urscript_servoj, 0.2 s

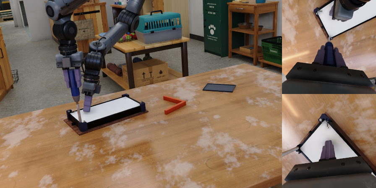R joints 27 2 -55 62 -23 -59 -86, 491 48 49, 30 10 -95, -26 -95 -18, 0. L joints 80 26 -104 78 -70 -6 -147, 527 164 206, 1 1 -100, -94 34 0, 30. Torso joints 575. Base. Camera 534 1400 583, -20 -92 -35, -96 24 -10
servoj([0.4669, 0.0295, -0.9673, 1.0822, -0.4090, -1.0242, -1.5004]) # right
rq_move(255) # right
servoj([1.3917, 0.4467, -1.8210, 1.3631, -1.2153, -0.1007, -2.5668]) # left
rq_move(174) # left
set_torso([0.575])
set_base([0.000, 0.000, 0.0000])

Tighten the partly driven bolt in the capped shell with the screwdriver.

servoj([0.4677, 0.0297, -0.9748, 1.0736, -0.4002, -1.0177, -1.5010]) # right
rq_move(249) # right
servoj([1.4075, 0.4585, -1.8130, 1.3908, -1.2394, -0.0948, -2.5520]) # left
rq_move(255) # left
